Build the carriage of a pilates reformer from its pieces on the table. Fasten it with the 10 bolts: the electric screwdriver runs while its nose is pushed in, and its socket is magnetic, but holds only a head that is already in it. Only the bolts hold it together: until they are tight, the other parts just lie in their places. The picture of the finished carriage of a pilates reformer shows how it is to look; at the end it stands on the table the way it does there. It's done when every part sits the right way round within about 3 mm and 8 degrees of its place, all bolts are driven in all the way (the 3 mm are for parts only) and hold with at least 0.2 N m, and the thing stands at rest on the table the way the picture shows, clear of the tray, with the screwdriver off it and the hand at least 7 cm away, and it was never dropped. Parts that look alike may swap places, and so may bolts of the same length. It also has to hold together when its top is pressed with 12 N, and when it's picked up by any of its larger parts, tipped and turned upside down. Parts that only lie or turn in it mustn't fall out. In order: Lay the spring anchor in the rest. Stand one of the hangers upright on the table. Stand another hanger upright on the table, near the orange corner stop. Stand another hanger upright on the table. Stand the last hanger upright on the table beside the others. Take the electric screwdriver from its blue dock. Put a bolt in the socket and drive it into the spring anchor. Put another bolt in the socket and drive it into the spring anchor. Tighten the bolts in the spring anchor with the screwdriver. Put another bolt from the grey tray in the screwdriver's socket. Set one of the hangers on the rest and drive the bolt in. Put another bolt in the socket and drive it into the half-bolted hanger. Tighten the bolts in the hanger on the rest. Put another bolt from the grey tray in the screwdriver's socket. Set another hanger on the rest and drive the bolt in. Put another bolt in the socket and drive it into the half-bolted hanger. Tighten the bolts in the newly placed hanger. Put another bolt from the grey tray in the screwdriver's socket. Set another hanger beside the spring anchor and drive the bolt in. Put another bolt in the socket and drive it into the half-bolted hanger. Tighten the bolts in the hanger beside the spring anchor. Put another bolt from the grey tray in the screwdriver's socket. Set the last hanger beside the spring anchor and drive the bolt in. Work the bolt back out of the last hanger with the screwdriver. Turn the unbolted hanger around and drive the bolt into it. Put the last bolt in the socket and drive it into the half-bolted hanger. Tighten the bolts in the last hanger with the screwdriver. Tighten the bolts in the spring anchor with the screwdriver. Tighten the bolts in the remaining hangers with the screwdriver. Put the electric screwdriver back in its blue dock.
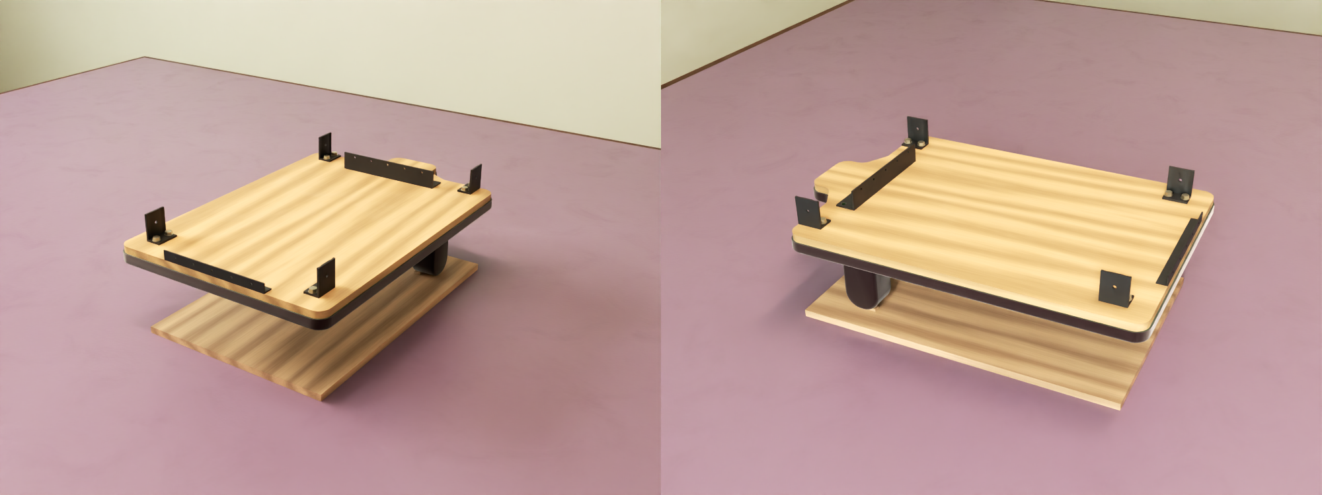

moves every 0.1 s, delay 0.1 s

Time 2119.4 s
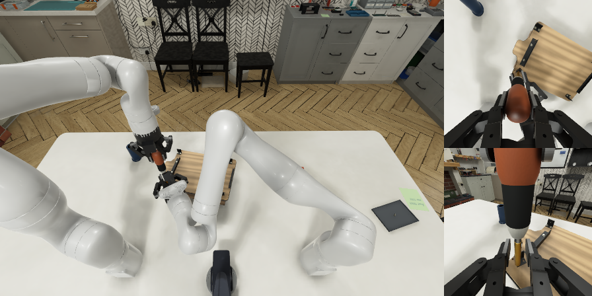C550 R447671355451531582586500552026e504591341 L445642355499600501597501523034e418528289

hold
hold
hold
hold
hold
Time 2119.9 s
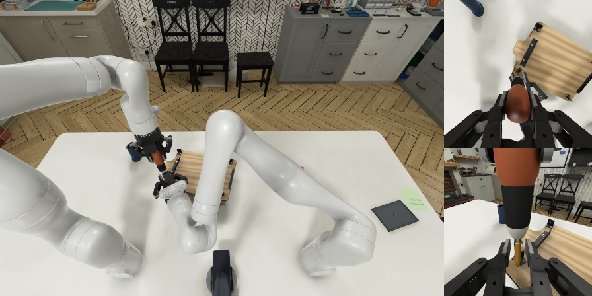C550 R447671355451531582586500552026e504591341 L445642355499600501597500523034e418528289

hold
hold
hold
hold
hold
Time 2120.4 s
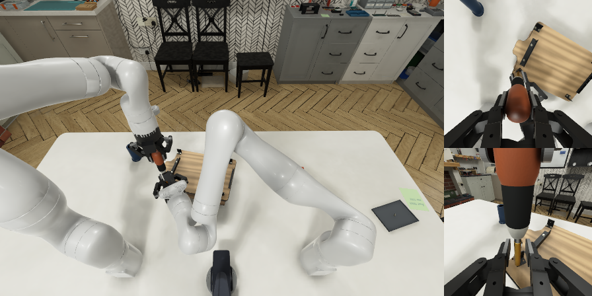C550 R447671355451531582586500552026e504591341 L445642355499600501597501523034e418528289

hold
hold
hold
hold
hold
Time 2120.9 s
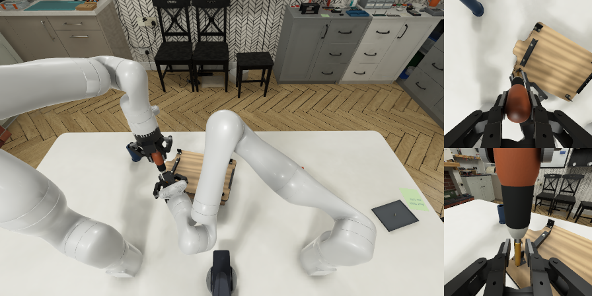C550 R447671355451531582586500552026e504591341 L445642355499600501597500523034e418528288

hold
hold
hold
hold
hold
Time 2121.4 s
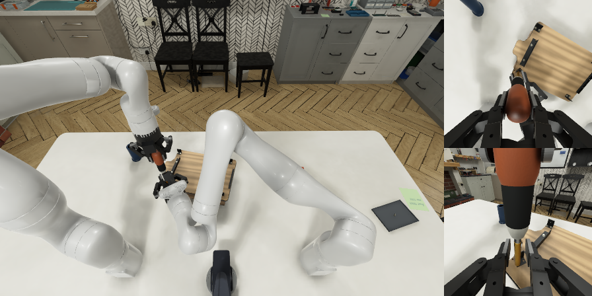C550 R447671355451531582586500552026e504591341 L445642355499600501597500523034e418528288

hold
hold
hold
hold
hold
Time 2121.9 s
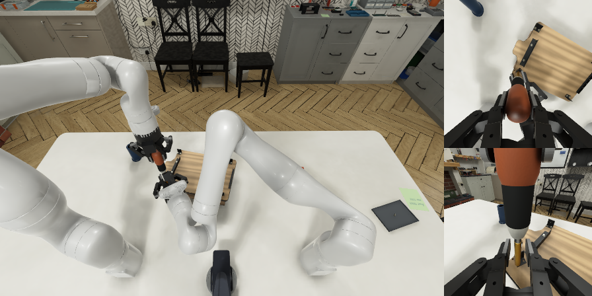C550 R447671355451531582586500552026e504591341 L445642355499600501597500523034e418528289

hold
hold
hold
hold
hold
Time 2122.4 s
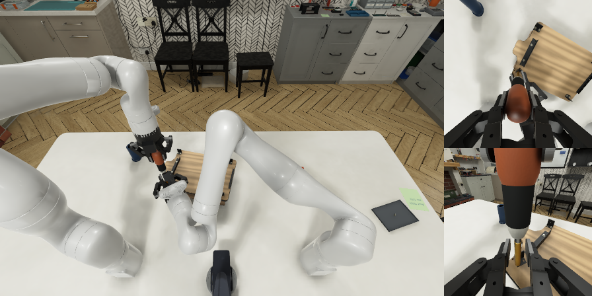C550 R447671355451531582586500552026e504591341 L445642355499600501597500523034e418528289

hold
hold
hold
hold
hold
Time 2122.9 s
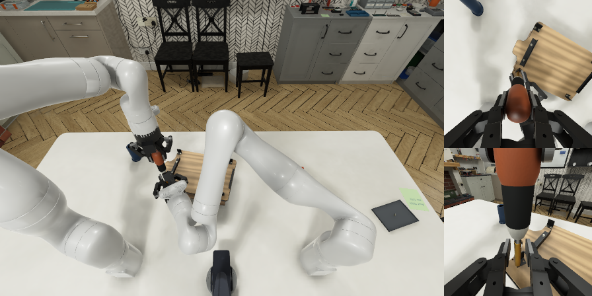C550 R447671355451531582586500552026e504591341 L445642355499600501597500523034e418528289

hold
hold
hold
hold
hold
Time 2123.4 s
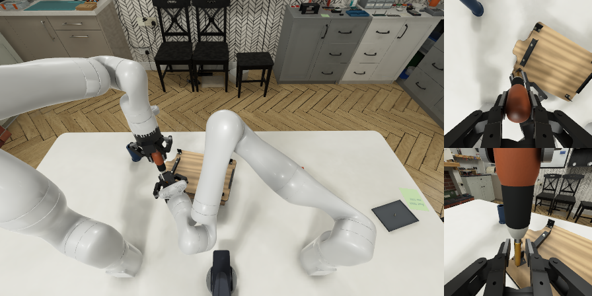C550 R447671355451531582586500552026e504591341 L445642355499600501597500523034e418528288

hold
hold
hold
L500498501
L500498500
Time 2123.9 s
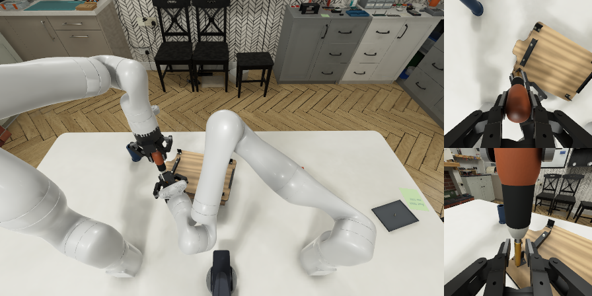C550 R447671355451531582586500552026e504591341 L445642355500600501597500523034e418528289

L500497501
hold
L500496500
L500496500
hold
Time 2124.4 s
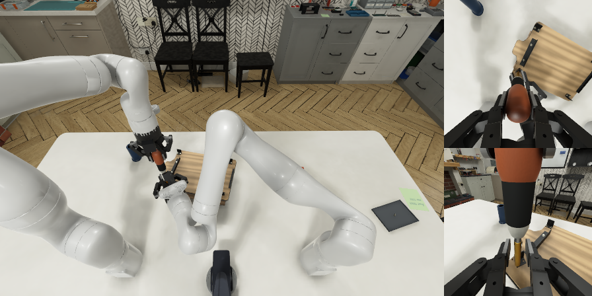C550 R447671355451531582586500552026e504591341 L445641355499600500597501523034e419528289

hold
hold
hold
hold
hold
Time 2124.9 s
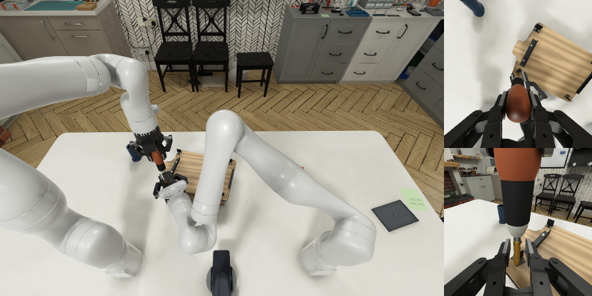C550 R447671355451531582586500552026e504591341 L445641355499600501597501523034e418528289

hold
hold
hold
hold
hold
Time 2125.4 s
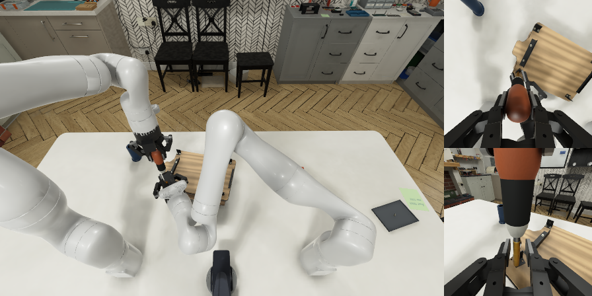C550 R447671355451531582586500552026e504591341 L445641355499600500597501523034e419528289

hold
hold
hold
hold
hold
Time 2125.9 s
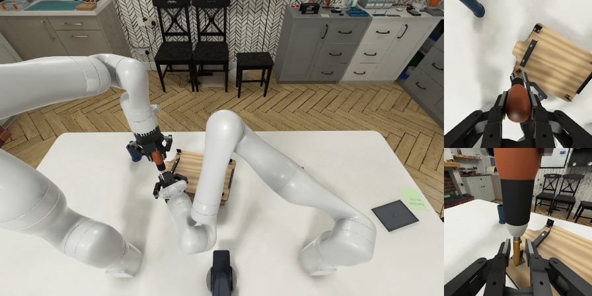C550 R447671355451531582586500552026e504591341 L445641355499600501597501523034e418528288

hold
hold
hold
hold
hold
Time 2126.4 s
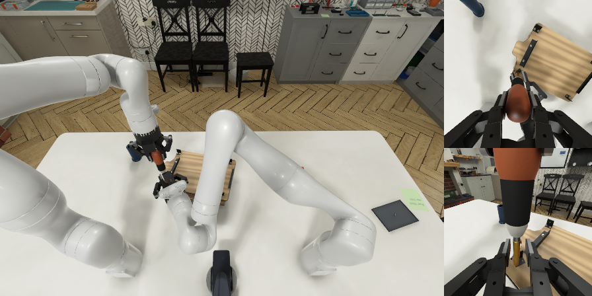C550 R447671355451531582586500552026e504591341 L445641355499600500597501523034e418528288

hold
hold
hold
hold
hold
